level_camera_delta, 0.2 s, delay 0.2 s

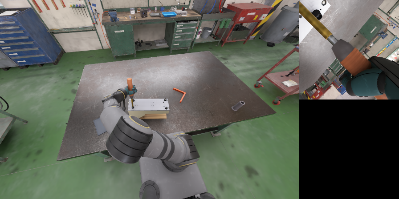R -72 484 449, 91 19 38, -42 23 88, 0, tips 29 55 86, 17 30 59, 5 29 59. Base. Camera 1543, 0 80 59, 100 0 0

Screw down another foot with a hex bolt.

R500501503500500500500t498505497i501509487m500510488 B500500500
